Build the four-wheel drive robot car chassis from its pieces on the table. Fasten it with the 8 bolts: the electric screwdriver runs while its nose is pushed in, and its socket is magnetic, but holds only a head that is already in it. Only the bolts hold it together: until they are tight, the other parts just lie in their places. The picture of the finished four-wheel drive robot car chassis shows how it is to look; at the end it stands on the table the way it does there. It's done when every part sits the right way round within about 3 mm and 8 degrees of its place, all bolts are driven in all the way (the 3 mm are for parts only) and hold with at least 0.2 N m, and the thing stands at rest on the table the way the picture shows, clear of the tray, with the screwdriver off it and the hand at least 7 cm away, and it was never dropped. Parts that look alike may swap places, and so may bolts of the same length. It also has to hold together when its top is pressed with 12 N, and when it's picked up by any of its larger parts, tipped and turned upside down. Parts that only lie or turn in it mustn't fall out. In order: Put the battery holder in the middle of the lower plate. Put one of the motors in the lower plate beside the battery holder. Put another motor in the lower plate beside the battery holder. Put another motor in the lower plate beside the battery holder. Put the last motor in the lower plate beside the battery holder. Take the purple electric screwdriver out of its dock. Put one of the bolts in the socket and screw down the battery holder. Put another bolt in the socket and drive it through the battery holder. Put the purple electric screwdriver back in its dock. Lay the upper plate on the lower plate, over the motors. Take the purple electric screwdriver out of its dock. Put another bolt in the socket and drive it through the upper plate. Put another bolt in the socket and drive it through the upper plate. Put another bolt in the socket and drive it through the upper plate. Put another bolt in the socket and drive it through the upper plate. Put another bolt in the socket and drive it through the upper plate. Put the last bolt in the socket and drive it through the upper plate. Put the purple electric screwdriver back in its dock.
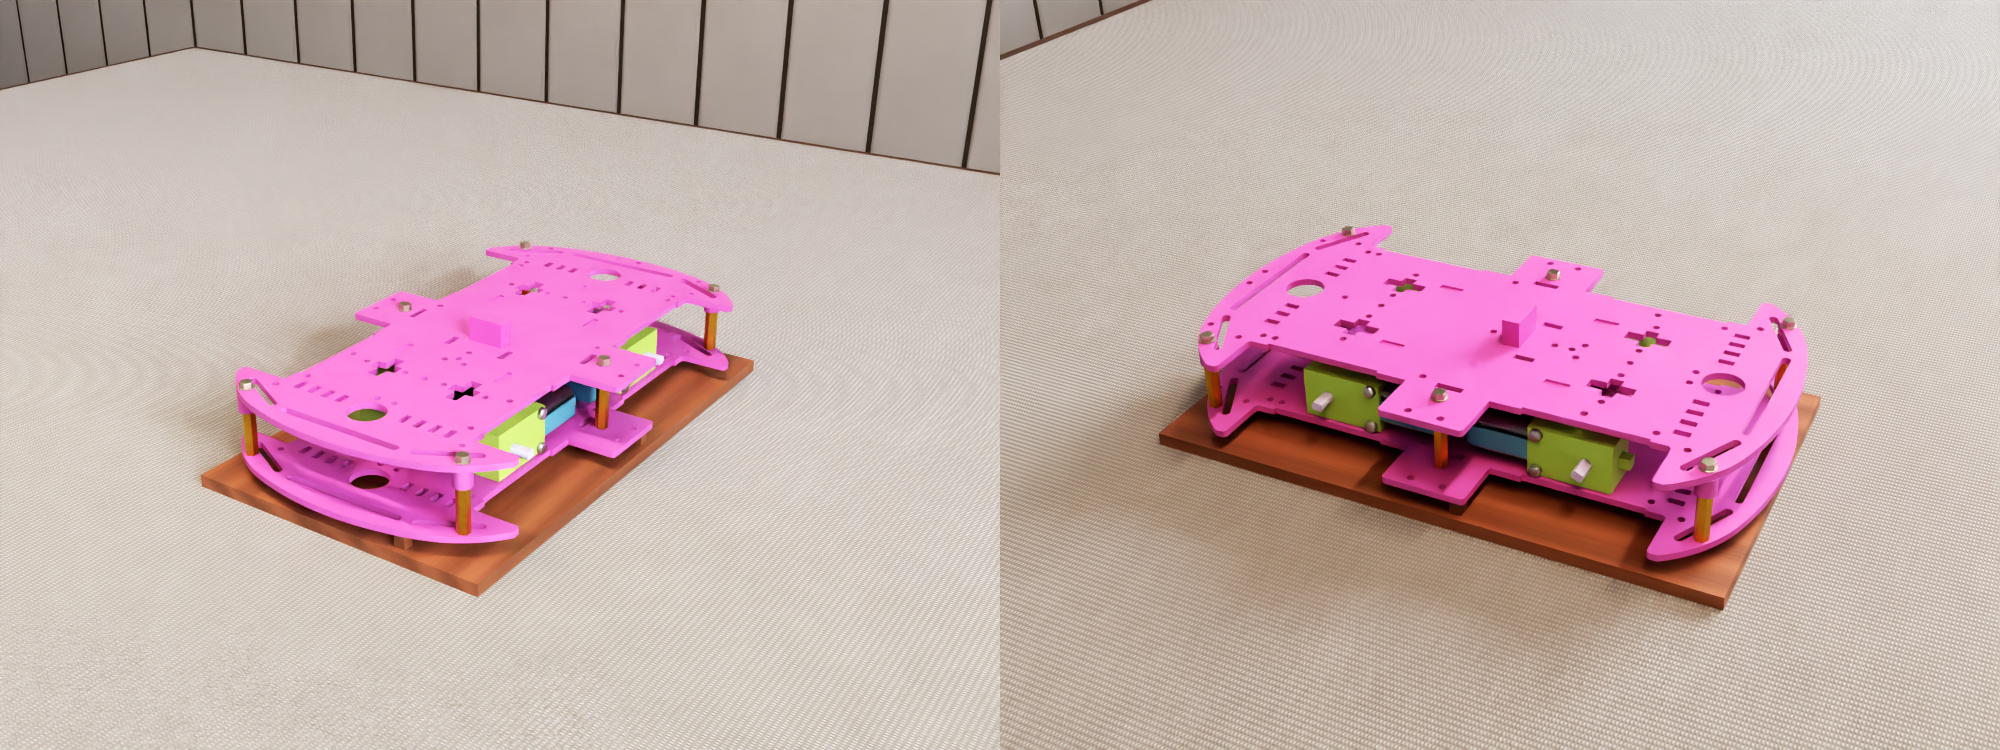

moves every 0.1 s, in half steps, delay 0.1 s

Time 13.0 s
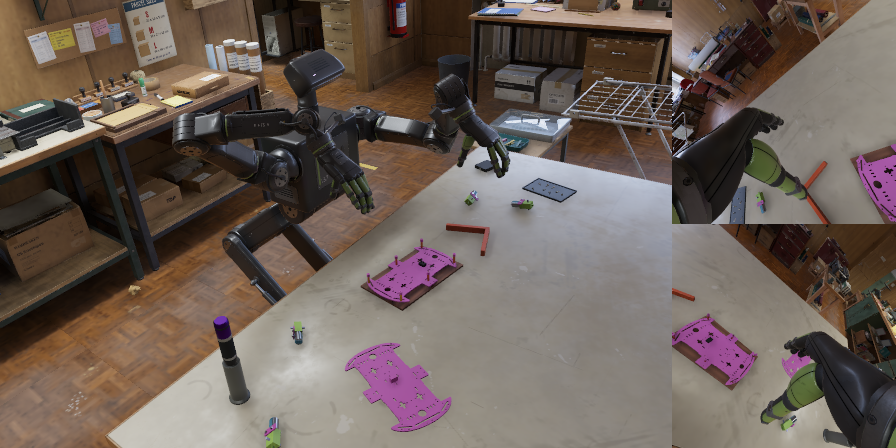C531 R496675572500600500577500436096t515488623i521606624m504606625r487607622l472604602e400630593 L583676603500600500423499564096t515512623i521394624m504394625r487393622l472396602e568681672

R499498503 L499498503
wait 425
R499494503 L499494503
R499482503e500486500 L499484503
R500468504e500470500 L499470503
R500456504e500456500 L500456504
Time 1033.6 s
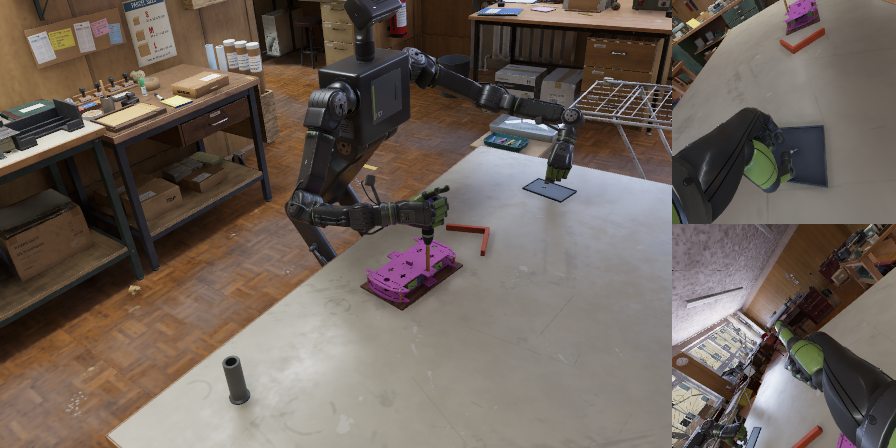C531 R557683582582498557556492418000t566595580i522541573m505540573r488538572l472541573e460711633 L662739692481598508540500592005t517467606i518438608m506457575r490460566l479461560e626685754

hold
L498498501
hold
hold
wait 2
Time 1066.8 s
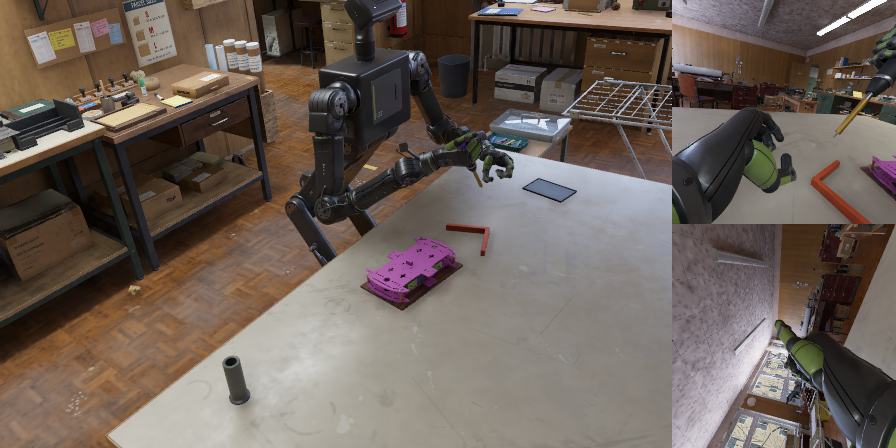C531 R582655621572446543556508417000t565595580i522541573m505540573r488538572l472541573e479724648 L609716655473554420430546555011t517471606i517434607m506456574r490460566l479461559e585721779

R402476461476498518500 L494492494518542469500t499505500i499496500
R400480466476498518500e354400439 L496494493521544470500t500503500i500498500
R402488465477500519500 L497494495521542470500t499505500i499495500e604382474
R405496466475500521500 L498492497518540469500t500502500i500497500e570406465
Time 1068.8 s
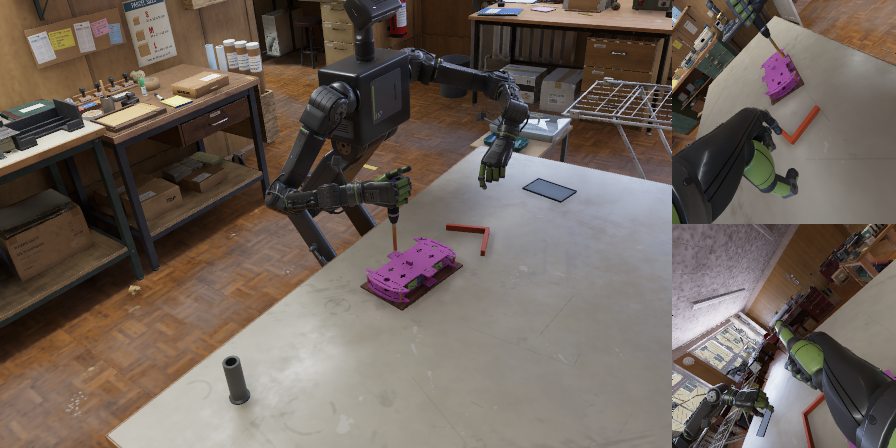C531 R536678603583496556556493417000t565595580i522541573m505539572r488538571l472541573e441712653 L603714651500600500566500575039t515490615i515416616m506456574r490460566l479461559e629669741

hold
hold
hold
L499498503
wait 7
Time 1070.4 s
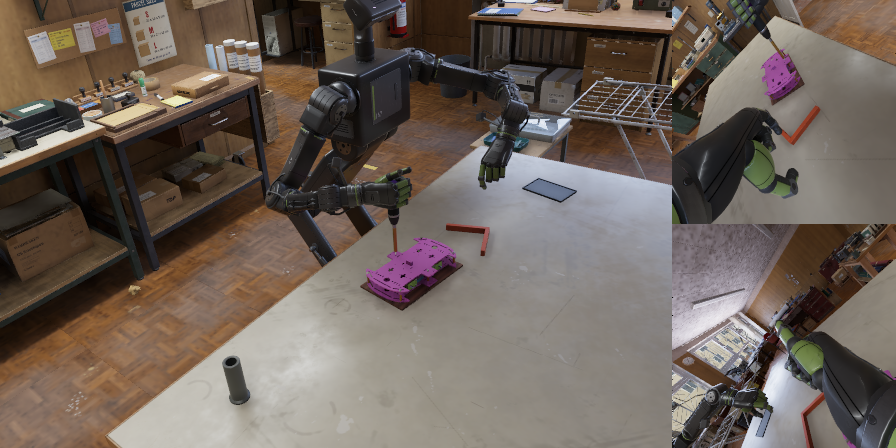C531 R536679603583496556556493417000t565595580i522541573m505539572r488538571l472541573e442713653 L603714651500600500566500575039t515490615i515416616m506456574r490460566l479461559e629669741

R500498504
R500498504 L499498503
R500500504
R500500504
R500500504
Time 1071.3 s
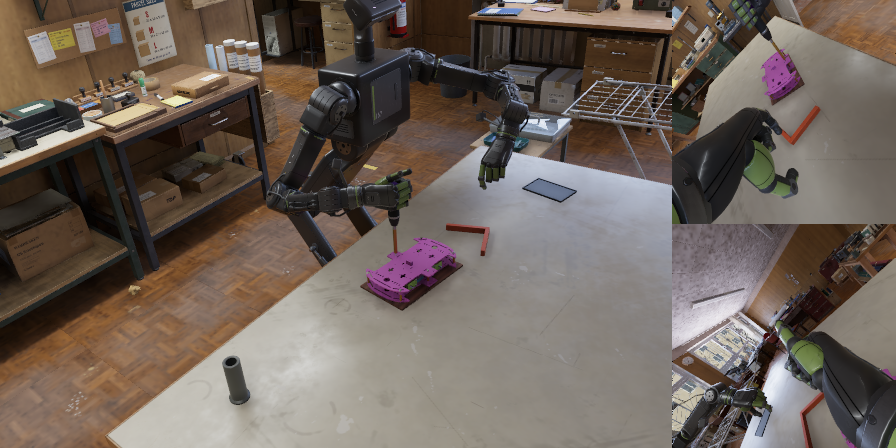C531 R537680603583497556556493417000t565595580i522541573m505539572r488538571l472541573e442713654 L603714650500600500566500575039t515490615i515416616m506456574r490460566l479461559e629670741

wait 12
R499500503
R499504503
R500506504
R500506504
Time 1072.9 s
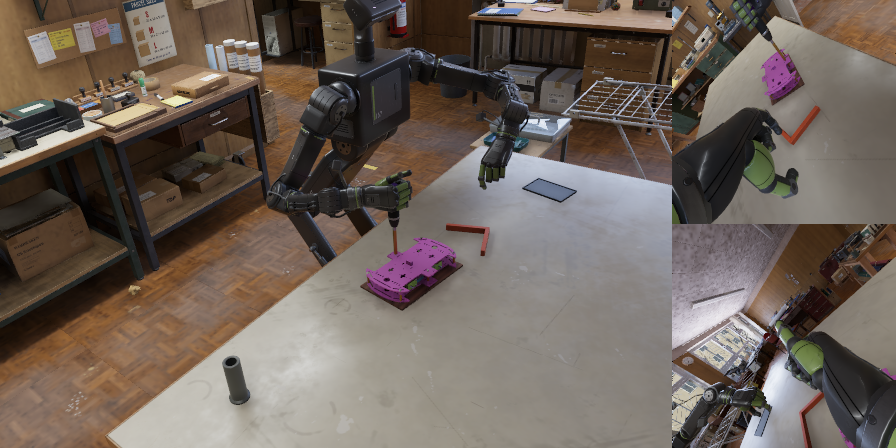C531 R536681603583496556556493417000t565595580i522541573m505539572r488538571l472541573e442713654 L603714650500600500566500575039t515490615i515416616m506456574r490460566l479461559e629670741

R501508502
hold
hold
hold
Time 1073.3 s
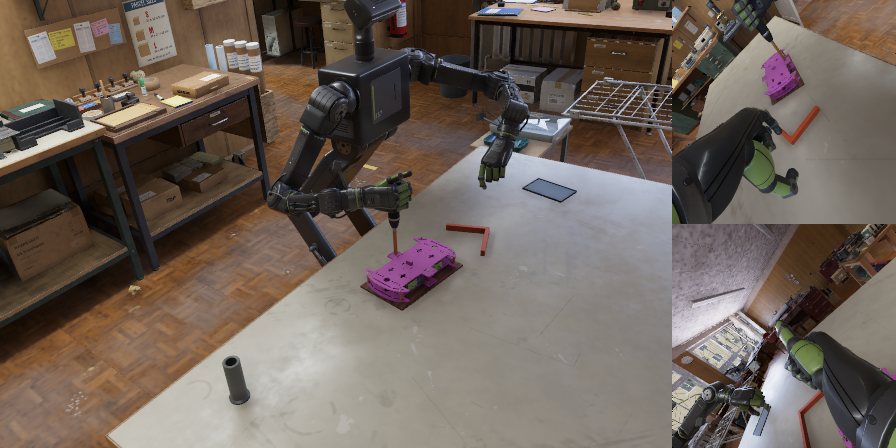C531 R537682603583497556556493418000t565595580i522541573m505539572r488538571l472541573e443714654 L603714651500600500566500575039t515490615i515416616m506456574r490460566l479461559e629670741

hold
hold
Re513512506
R498504501
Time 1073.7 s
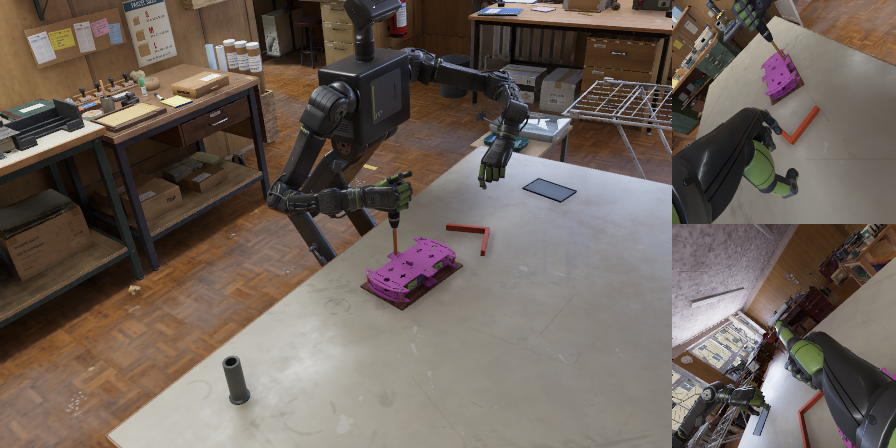C531 R537682603583497556556493417000t565595580i522541573m505539572r488538571l472541573e442713654 L603714651500600500566500575039t515490615i515416616m506456574r490460566l479461559e629670741

R498504501
R498506501
hold
hold
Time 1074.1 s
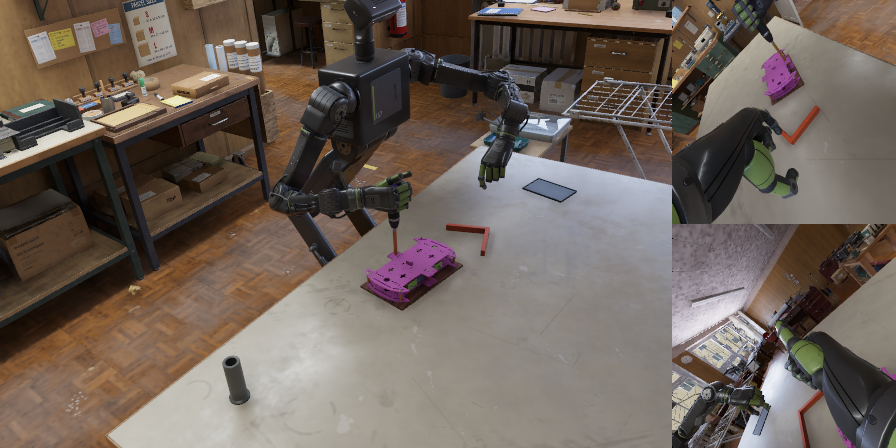C531 R537682603583497556556492418000t565595580i522541573m505539572r488538571l472541573e444715655 L603714651500600500566500575039t515490615i515416616m506456574r490460566l479461559e629670741

R500504500
R500506500
hold
hold
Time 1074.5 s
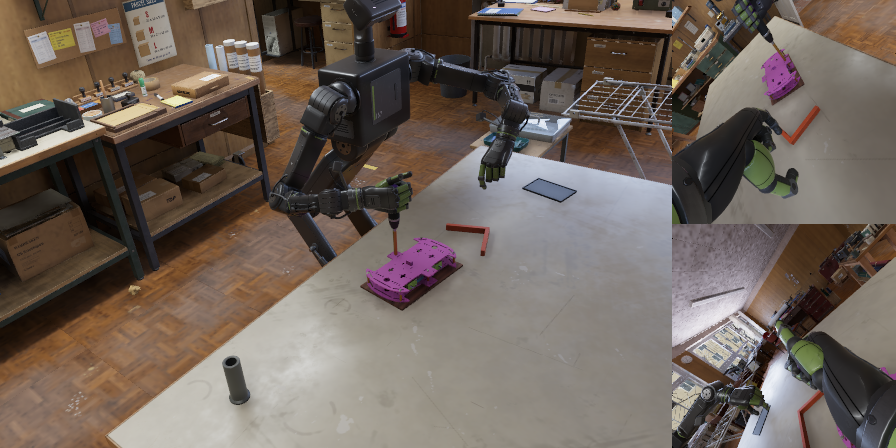C531 R537682603583497556556492418000t565595580i522541573m505539572r488538571l472541573e444715655 L603714651500600500566500575039t515490615i515416616m506456574r490460566l479461559e629670741

hold
hold
R498506501
hold
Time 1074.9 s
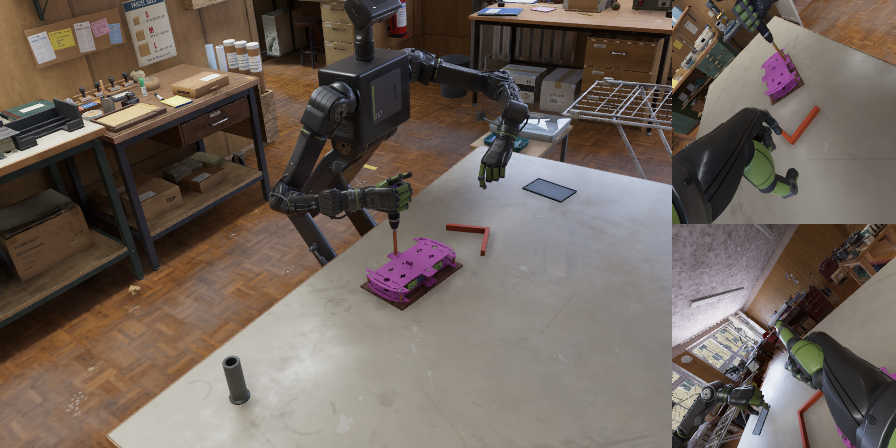C531 R537682603583498556556493418000t565595580i522541573m505539572r488538571l472541573e444715655 L603714651500600500566500575039t515490615i515416616m506456574r490460566l479461559e629670741

hold
R500506500
hold
hold
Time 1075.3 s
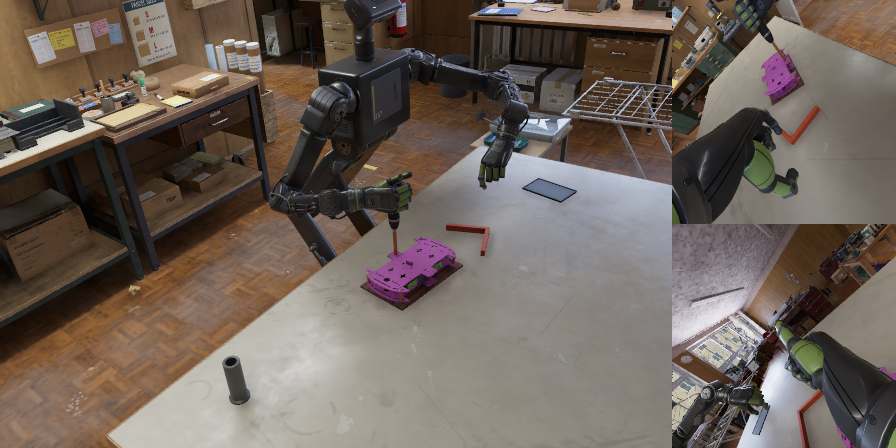C531 R537683603583498556556492418000t565595580i522541573m505539572r488538571l472541573e444715655 L603714651500600500566500575039t515490615i515416616m506456574r490460566l479461559e629670741

hold
hold
R500506500
hold
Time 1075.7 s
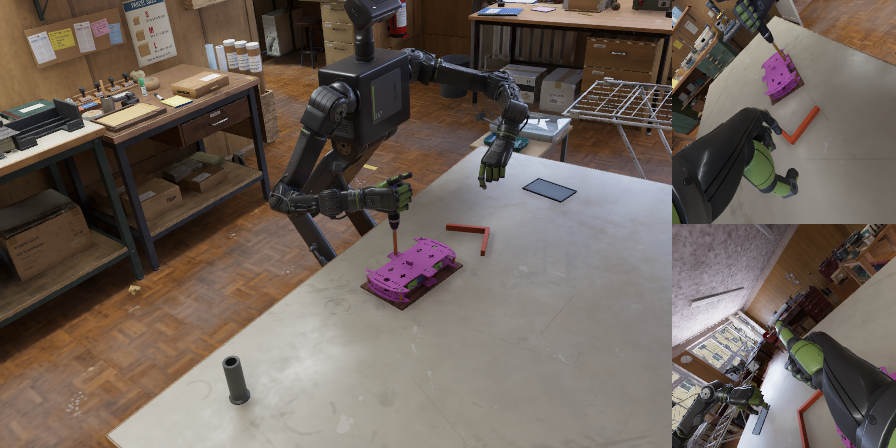C531 R537683603583498556556493418000t565595580i522541573m505539572r488538571l472541573e444715655 L603714651500600500566500575039t515490615i515416616m506456574r490460566l479461559e629670741

hold
hold
R498506501
hold
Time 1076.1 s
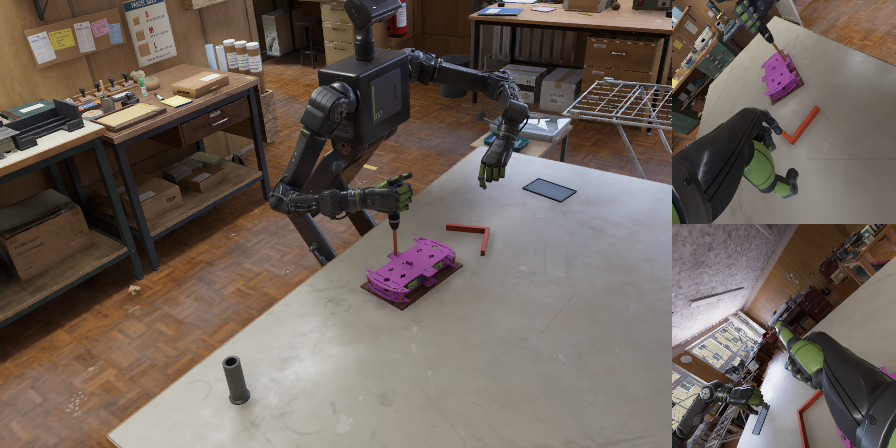C531 R537683603583498556556493418000t565595580i522541573m505539572r488538571l472541573e444715655 L603714651500600500566500575039t515490615i515416616m506456574r490460566l479461559e629670741

Ri500501495m500502495r500501496l500500498
hold
hold
hold
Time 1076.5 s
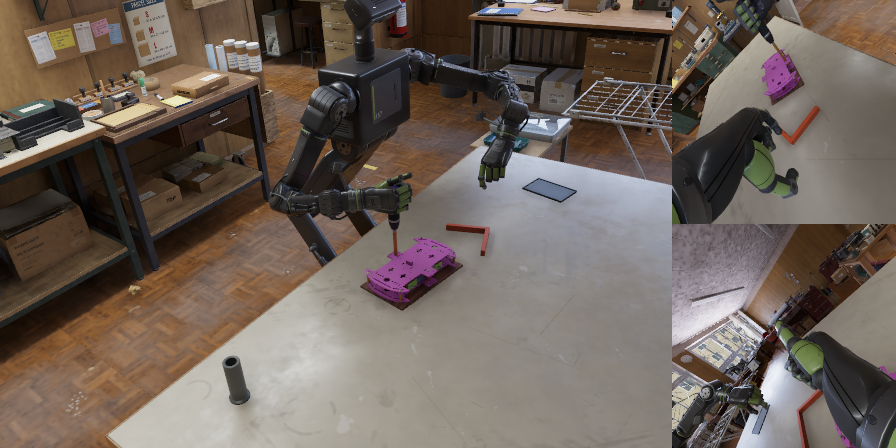C531 R537683603583498556556493418000t565595580i522541572m505539572r489537571l472540573e444715655 L603714651500600500566500575039t515490615i515416616m506456574r490460566l479461559e629670741

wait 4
R499506498
hold
hold
hold
R498504501
R498498501
R498492501
R498492501
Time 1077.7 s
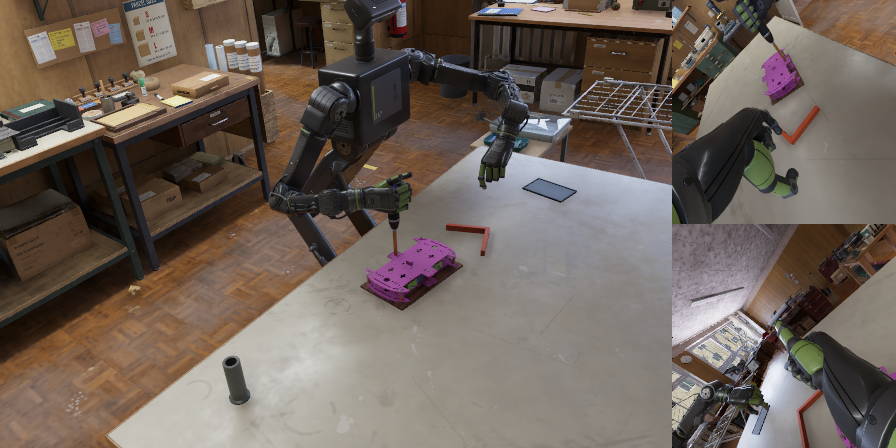C531 R537682603583498556556493418000t565595580i522541572m505539572r489537571l472540573e444715655 L603714651500600500566500575039t515490615i515416616m506456574r490460566l479461559e629670741

R500492500
R501488502
R499486503
R500486504
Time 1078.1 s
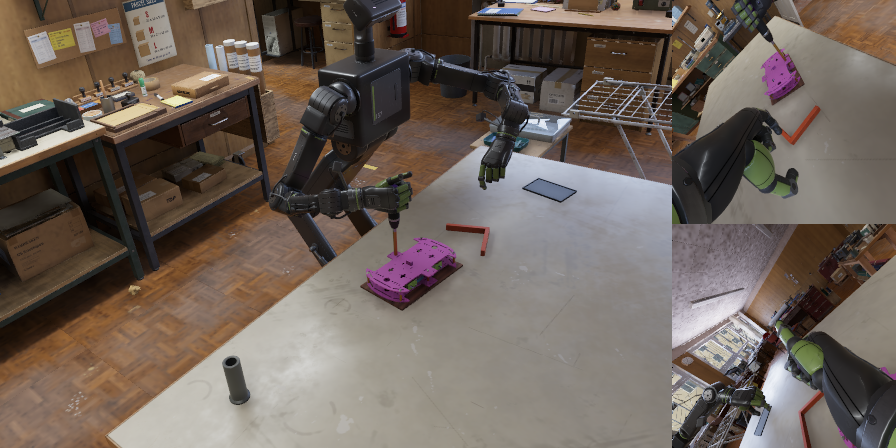C531 R537682603583496556556493417000t565595580i522541572m505539572r489537571l472540573e444715655 L603714650500600500566500575039t515490615i515416616m506456574r490460566l479461559e629670741

R500488504
R500488504
R499488503
hold
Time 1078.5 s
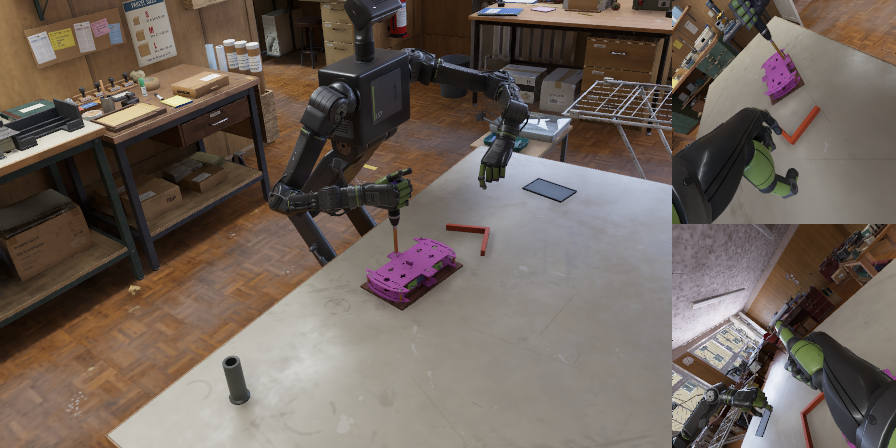C531 R537679603583496556556493417000t565595580i522541572m505539572r489537571l472540573e444714654 L603714651500600500566500575039t515490615i515416616m506456574r490460566l479461559e629670741

hold
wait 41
R499492503
R499484503
R500472504
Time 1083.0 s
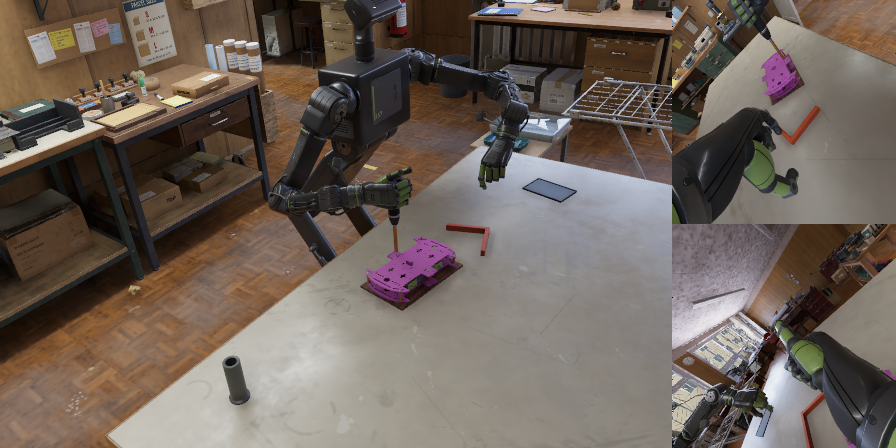C531 R537679603583496556556493417000t565595580i522541572m505539572r489537571l472540573e443714653 L603714650500600500566500575039t515490615i515416616m506456574r490460566l479461559e629670741

R500460504498500501500
R500446504
R500432504497500502500
R500432504
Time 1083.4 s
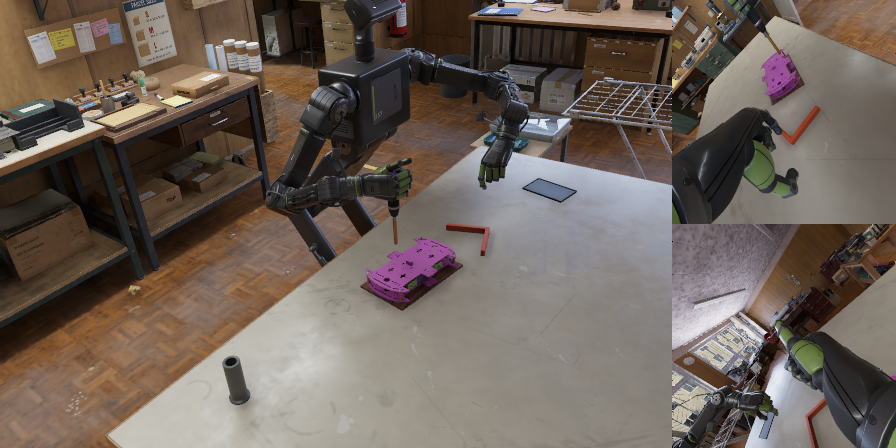C531 R537672603583497556556493418000t565595580i522541572m505539572r489537571l472540573e442711649 L603714650500600500566500575039t515490615i515416616m506456574r490460566l479461559e629670741

R500442504
R499458503
R499474503
R499486503498500501500
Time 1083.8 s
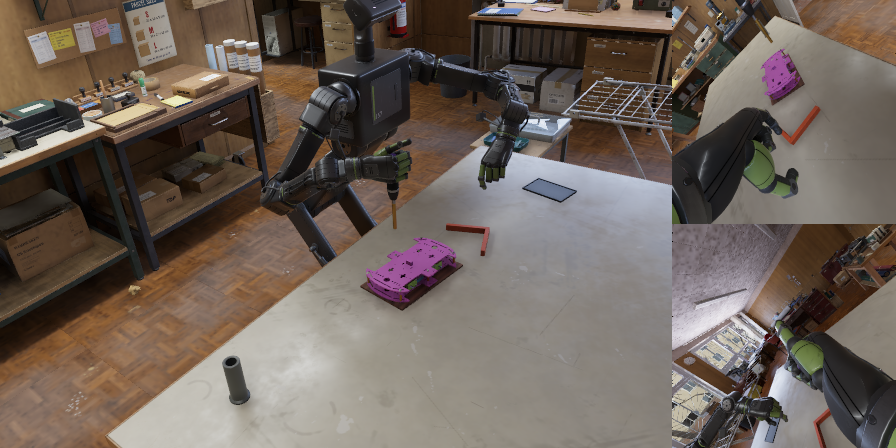C531 R537659603583498556556492418000t565595580i522541572m505539572r489537571l472540572e440706642 L603714650500600500566500575039t515490615i515416616m506456574r490460566l479461559e629670741

hold
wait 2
R500496504
hold
B500497500
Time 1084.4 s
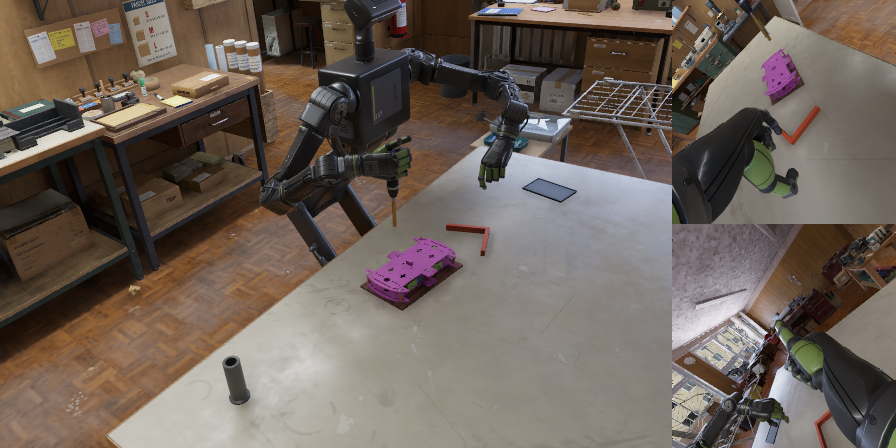C531 R537658603583498556556492418000t565595580i522541572m505539572r489537571l472540572e439705641 L603714650500600500566500575039t515490615i515416616m506456574r490460566l479461559e629670741

B499491500
B499483500
B499477499
B498471499
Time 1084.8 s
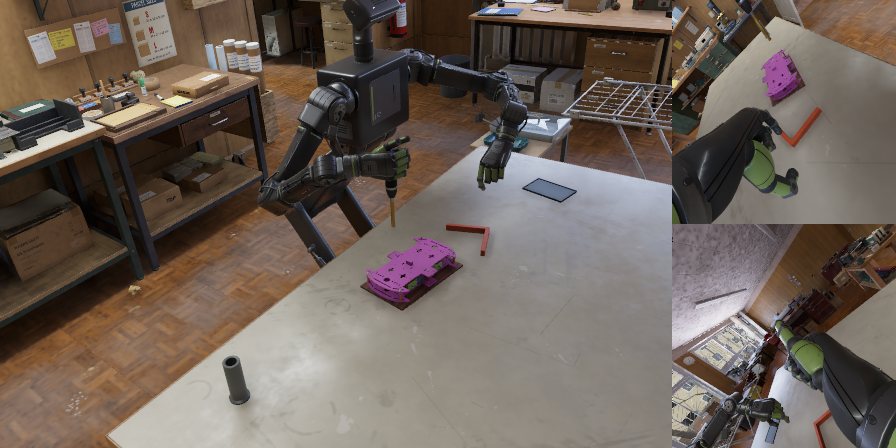C531 R535657602583498556556492418000t565595580i522541572m505539572r489537571l472540572e437705639 L601714648500600500566500575039t515490615i515416616m506456574r490460566l479461559e627670738

B498465499
B497460499
B497454499
B497450499
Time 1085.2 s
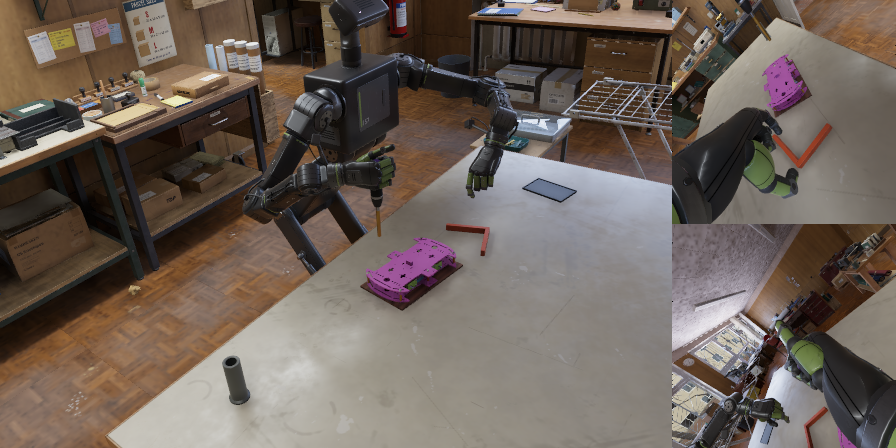C531 R524657590583498556556492417000t565595580i522541572m505539572r489537571l472540572e426705628 L590714637500600500566500575039t515490615i515416616m506456574r490460566l479461559e616670727

B497447499
B496443499
B496441499
B496438498
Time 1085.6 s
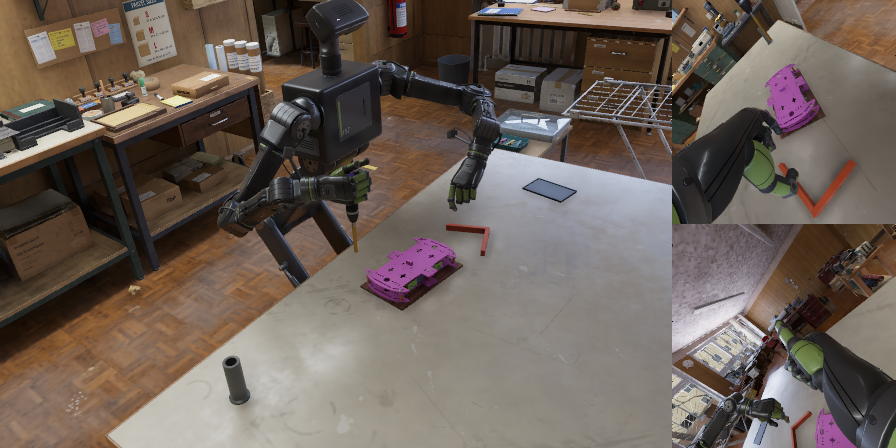C531 R507658573583498556556492417000t565595580i522541572m505539572r489537571l472540572e409705612 L573714620500600500566500575039t515490615i515416616m506456574r490460566l479461559e600670710

B496437498
B496438498
B496438499
B496438499
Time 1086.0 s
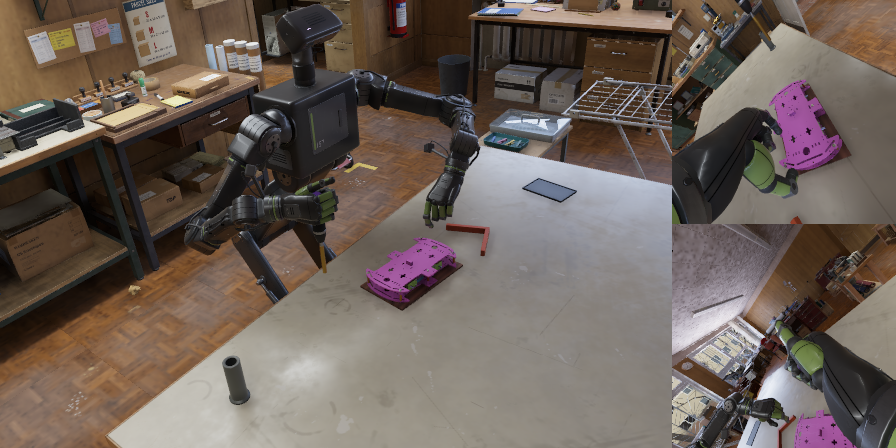C531 R489658556583498556555492417000t565595580i522541572m505539572r489537571l472540572e389705593 L555714602500600500567500575039t515490615i515416616m506456574r490460566l479461559e581670690

B496439499
B496441498
B496445498
B497449499
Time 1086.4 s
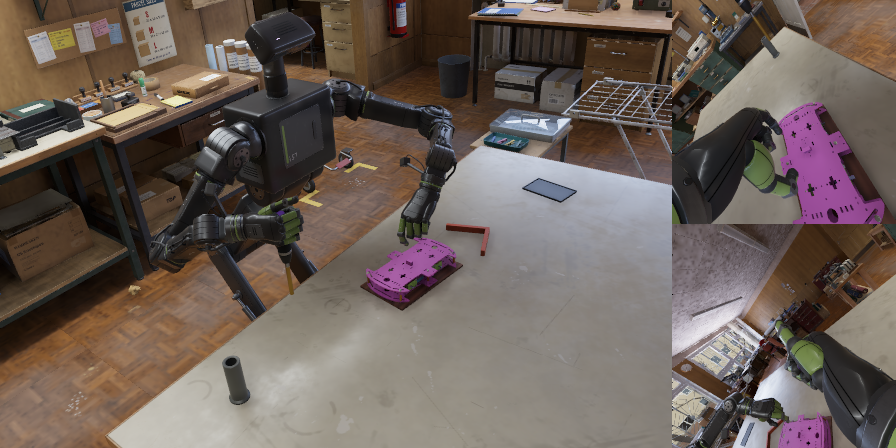C531 R467658534583498555555492417000t565595580i522541572m505539572r489537571l472540572e370705574 L533714580500600500567500574039t515490615i515416616m506456574r490460566l479461559e562670670

B497454499
R503496505 B497458499
B498463499
B498469500
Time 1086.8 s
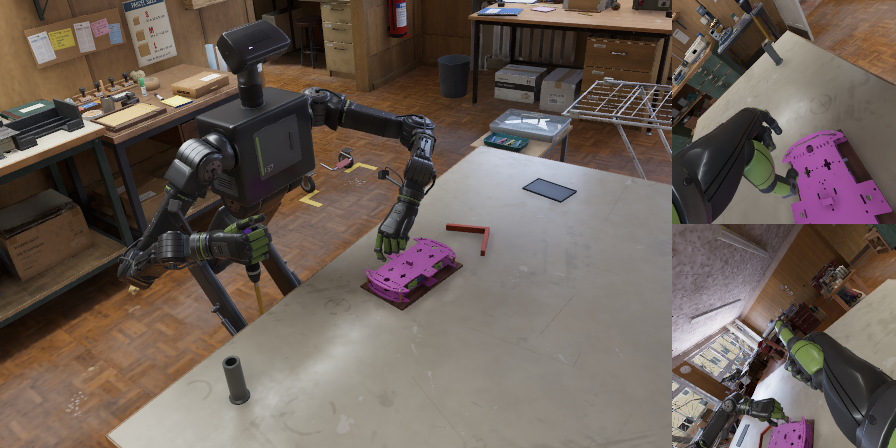C531 R451658519584498555555492417000t565595580i522541572m505539572r489537571l472540572e355705559 L518714565500600500567500574039t515490615i515416616m506456574r490460566l479461559e547670655

B498475500
B499482499
B500488499
hold
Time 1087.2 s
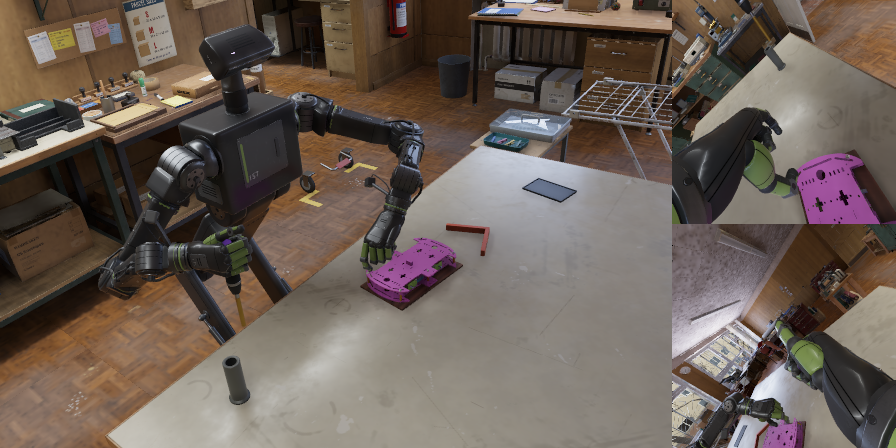C531 R443658511584498555554492416000t565595580i522541572m505539572r489537571l472540572e346705551 L510714557500600501567499574039t515490615i515416616m506456574r490460566l479461559e539670647

hold
hold
hold
hold
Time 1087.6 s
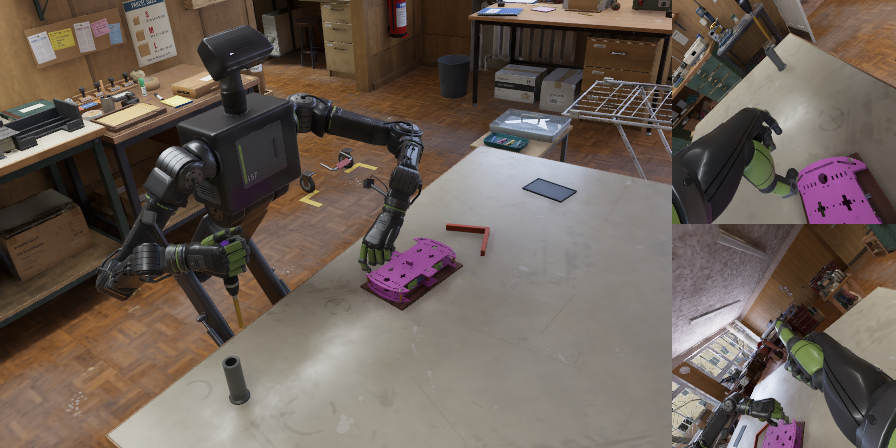C531 R443657511584498555554492417000t565595580i522541572m505539572r489537571l472540572e345705550 L509714556500600500567500574039t515490615i515416616m506456574r490460566l479461559e538670646

hold
hold
hold
hold
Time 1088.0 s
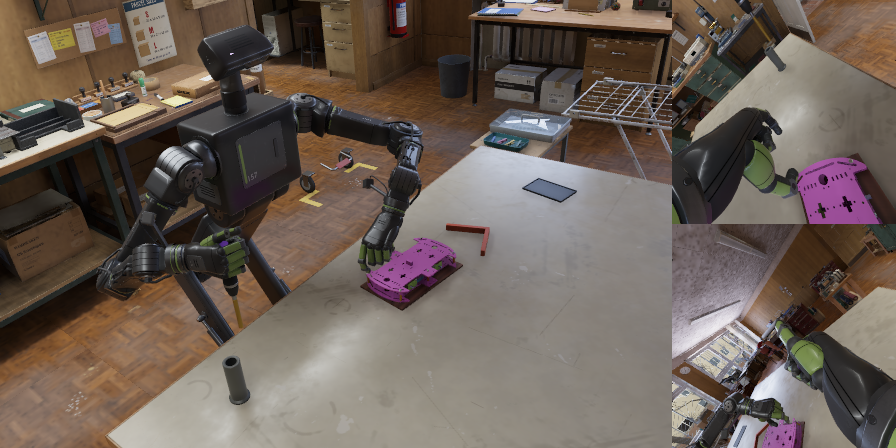C531 R442658510584498555554492416000t565595580i522541572m505539572r489537571l472540572e346705550 L509714556500600500567500574039t515490615i515416616m506456574r490460566l479461559e538670646

hold
hold
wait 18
R498496501
R497498495
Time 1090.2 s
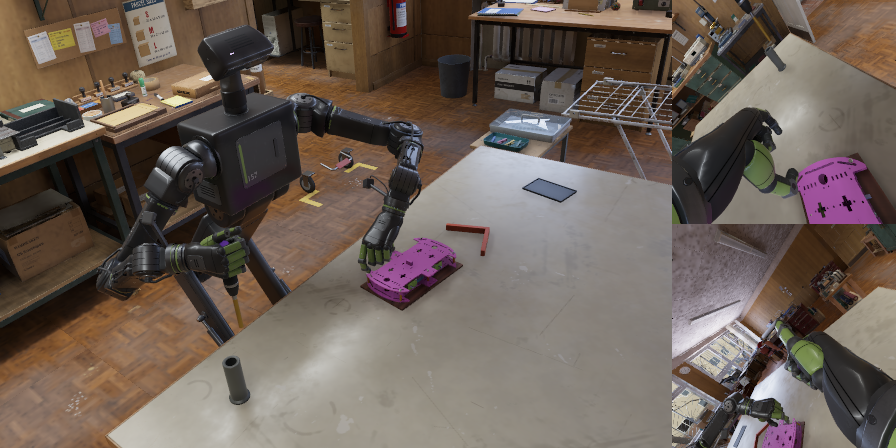C531 R442658510584498555554492416000t565595580i522541572m505539572r489537571l472540572e346705550 L509714556500600500567500574039t515490615i515416616m506456574r490460566l479461559e538670646

R494498487
R490500473498498501500
R487502461500496500500
R483502451500496500500
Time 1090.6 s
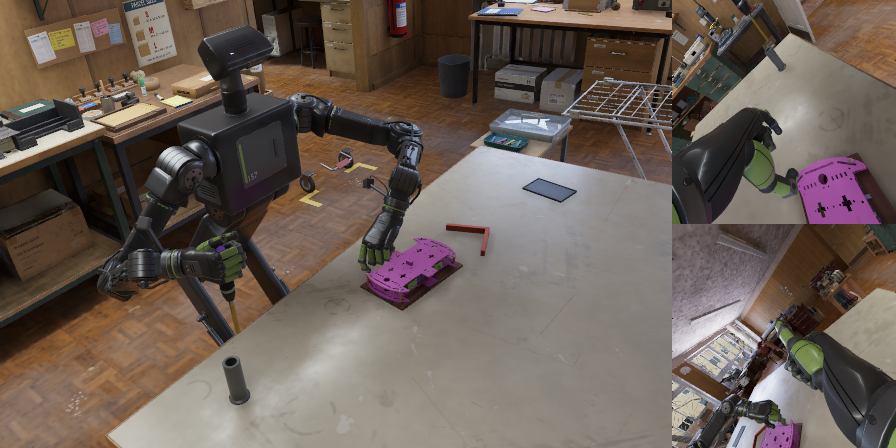C531 R440658505583498555555492417000t565595580i522541572m505539572r489537571l472540572e347705549 L509714556500600500567500574039t515490615i515416616m506456574r490460566l479461559e538670646

R482504450498496501500
R486512459
R489516476
R495514492501500502500
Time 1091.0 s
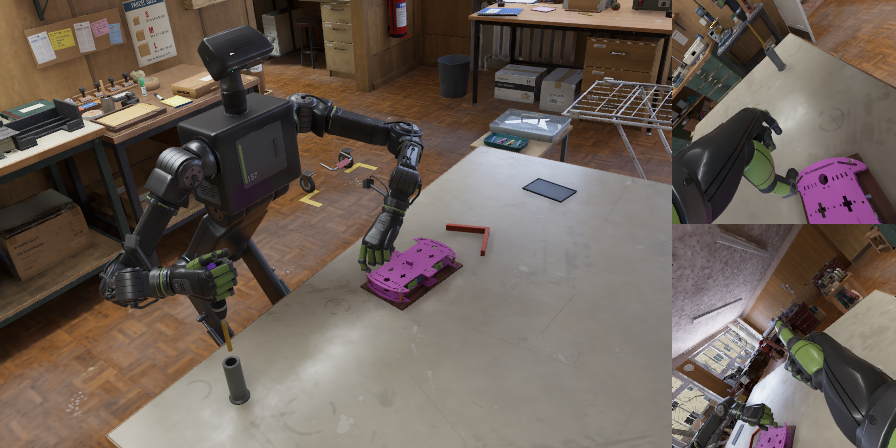C531 R437660496582498558557492418000t565595580i522541572m505539572r489537571l472540572e350704544 L509714556500600500567500574039t515490615i515416616m506456574r490460566l479461559e538670646

R497510499
R499502503498500501500
R499498503
hold
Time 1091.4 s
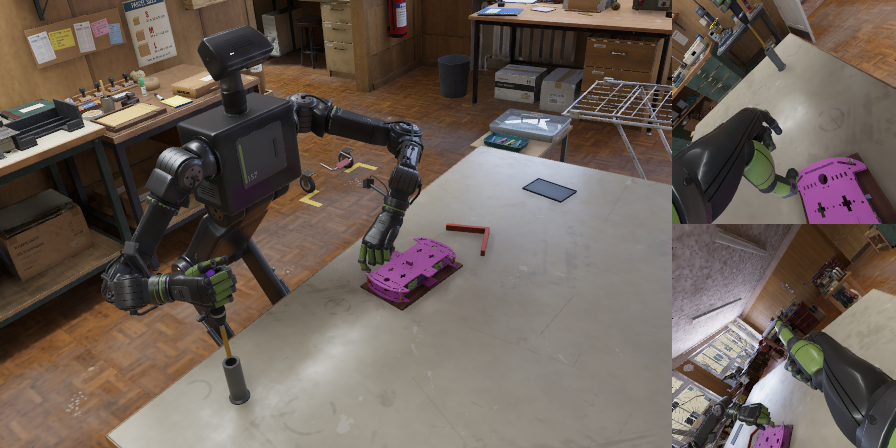C531 R436663494582497558557492418000t565595580i522541572m505539572r489537571l472540572e351705544 L509714556500600500567500574039t515490615i515416616m506456574r490460566l479461559e538670646

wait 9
R499500503
R499508503
R501520502
R502530503
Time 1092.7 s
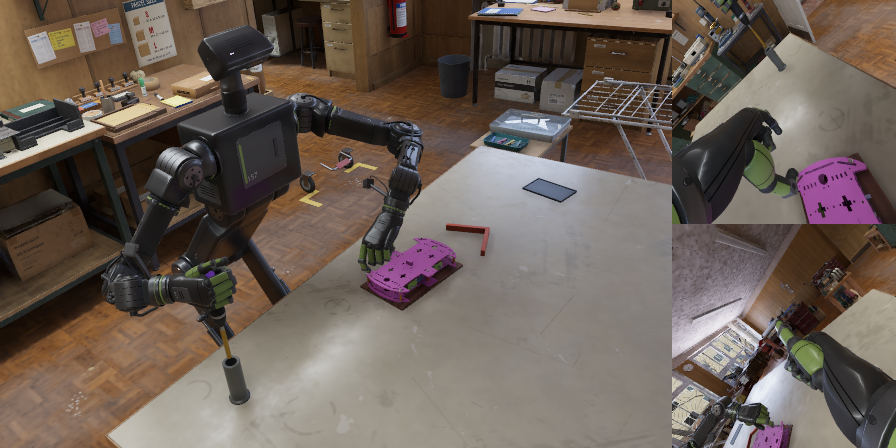C531 R436664494582497558557492418000t565595580i522541572m505539572r489537571l472540572e351705545 L509714556500600500567500574039t515490615i515416616m506456574r490460566l479461559e538670646

R502536503
R500542504
R499548503
R498550501
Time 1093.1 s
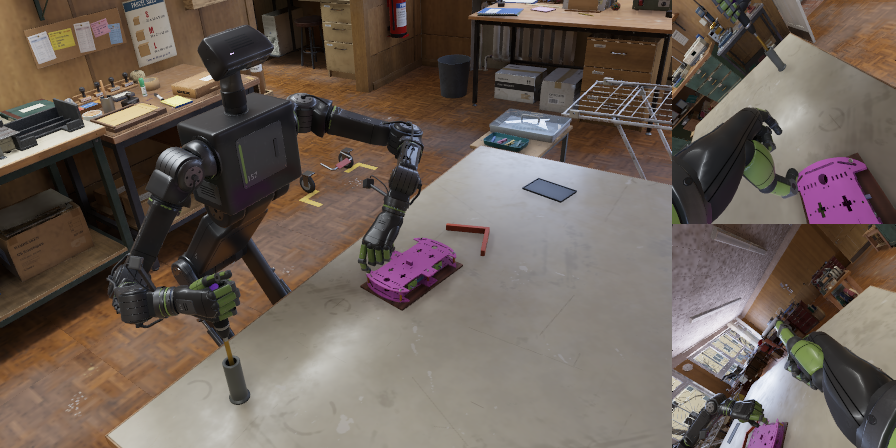C531 R437673494582497558557492418000t565595580i522540572m505539572r489537571l472540572e353709548 L509714556500600500567500574039t515490615i515416616m506456574r490460566l479461559e538670646

R499548503
R500548504
R500540504499500503500
R499526506
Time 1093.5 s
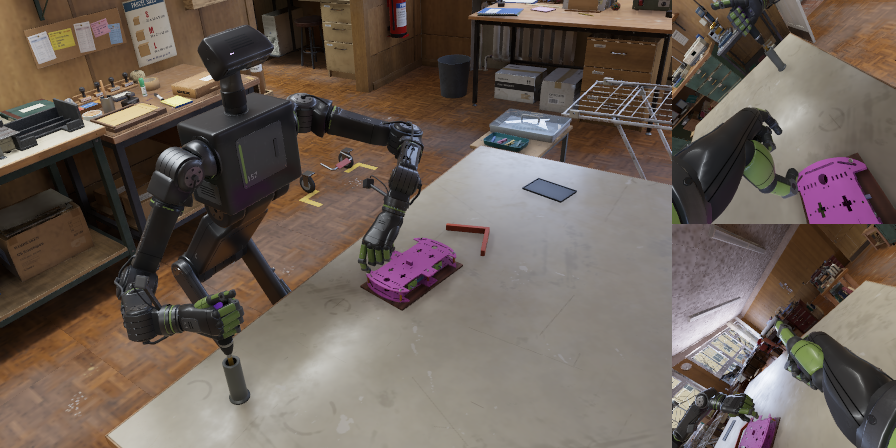C531 R437683494582497558557492418000t565595580i522540572m505539572r489537571l472540572e355713553 L509714556500600500567500574039t515490615i515416616m506456574r490460566l479461559e538670646

R499514506
hold
R499498503
hold
